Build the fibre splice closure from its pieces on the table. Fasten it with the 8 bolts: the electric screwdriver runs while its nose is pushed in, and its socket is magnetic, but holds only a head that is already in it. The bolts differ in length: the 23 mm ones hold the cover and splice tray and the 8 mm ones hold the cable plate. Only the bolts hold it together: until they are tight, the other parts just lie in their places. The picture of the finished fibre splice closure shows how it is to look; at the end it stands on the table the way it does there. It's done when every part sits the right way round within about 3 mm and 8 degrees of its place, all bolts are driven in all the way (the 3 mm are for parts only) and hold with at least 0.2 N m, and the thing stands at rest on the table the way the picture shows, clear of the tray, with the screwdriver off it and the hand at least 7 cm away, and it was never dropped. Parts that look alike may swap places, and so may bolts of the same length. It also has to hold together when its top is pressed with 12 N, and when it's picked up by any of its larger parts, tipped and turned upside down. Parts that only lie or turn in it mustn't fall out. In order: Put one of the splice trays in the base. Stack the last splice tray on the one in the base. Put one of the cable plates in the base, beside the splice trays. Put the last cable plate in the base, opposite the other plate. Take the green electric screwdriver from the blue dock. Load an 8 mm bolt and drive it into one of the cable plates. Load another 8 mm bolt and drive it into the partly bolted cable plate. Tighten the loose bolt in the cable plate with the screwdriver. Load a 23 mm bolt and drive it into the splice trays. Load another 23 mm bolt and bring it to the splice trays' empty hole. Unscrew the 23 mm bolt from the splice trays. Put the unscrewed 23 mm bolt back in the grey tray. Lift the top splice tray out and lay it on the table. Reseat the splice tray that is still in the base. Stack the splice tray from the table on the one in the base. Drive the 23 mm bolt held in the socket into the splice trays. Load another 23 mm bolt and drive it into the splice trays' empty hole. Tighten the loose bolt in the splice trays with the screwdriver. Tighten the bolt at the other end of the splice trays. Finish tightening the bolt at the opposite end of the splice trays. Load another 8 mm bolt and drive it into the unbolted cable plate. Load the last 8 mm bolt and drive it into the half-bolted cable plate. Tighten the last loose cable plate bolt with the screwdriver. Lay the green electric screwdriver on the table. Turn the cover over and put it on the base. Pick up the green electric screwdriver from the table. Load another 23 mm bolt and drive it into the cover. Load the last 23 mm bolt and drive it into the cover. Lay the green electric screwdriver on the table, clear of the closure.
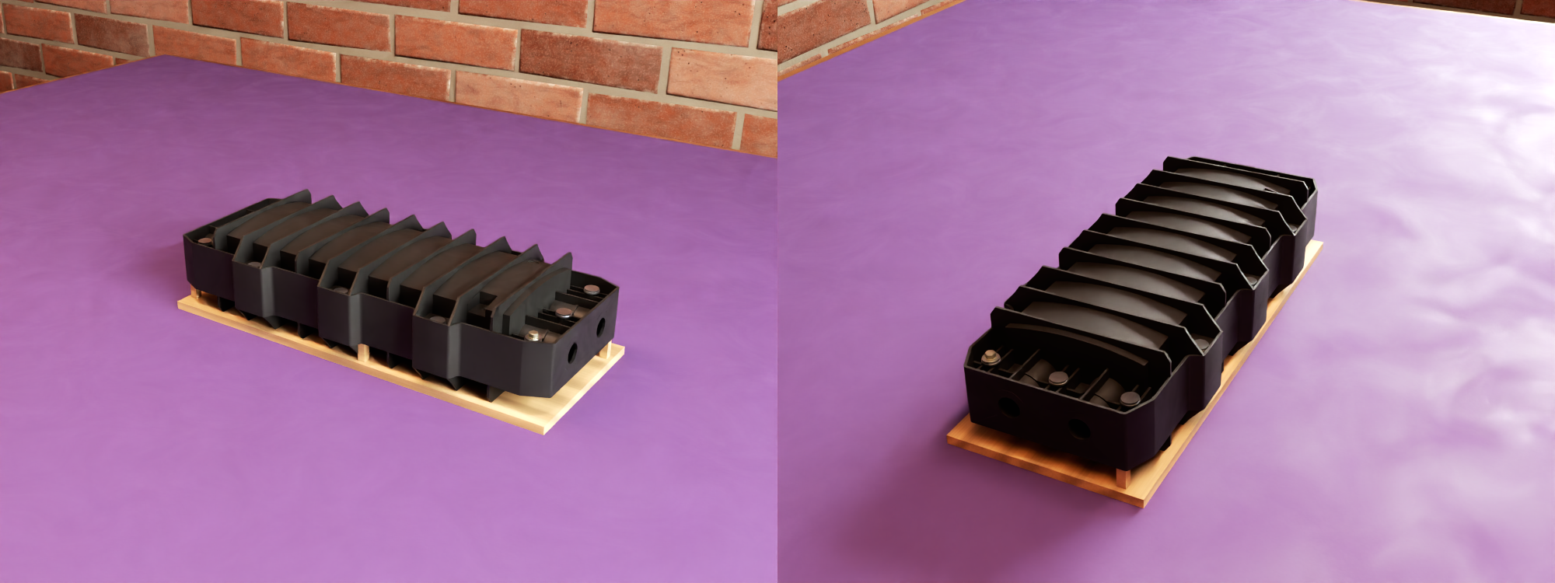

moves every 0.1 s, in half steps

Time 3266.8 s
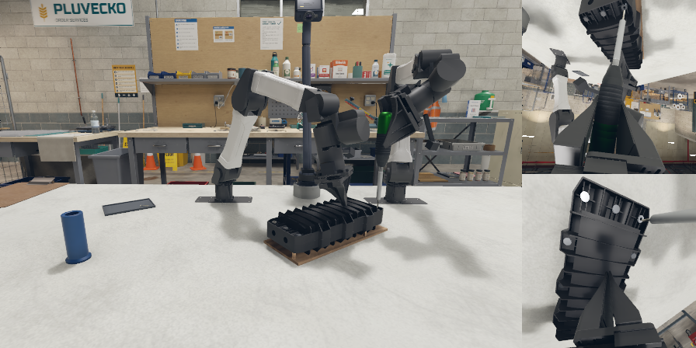C513 R557553421526595485588470464002 L577518426419558494509502400035

hold
hold
hold
hold
hold
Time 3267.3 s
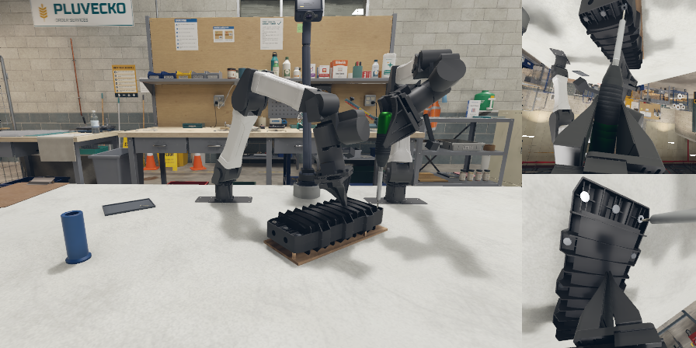C513 R557553421526595485588470464002 L577518426419558494509502400035

hold
hold
hold
hold
hold
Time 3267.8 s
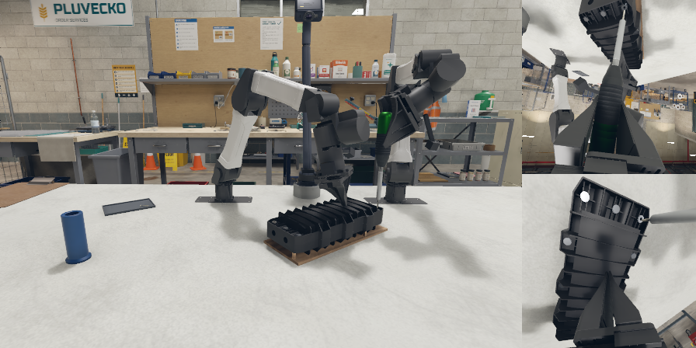C513 R557553421526595485588470464002 L577518426419558494509502400035

hold
hold
hold
hold
hold
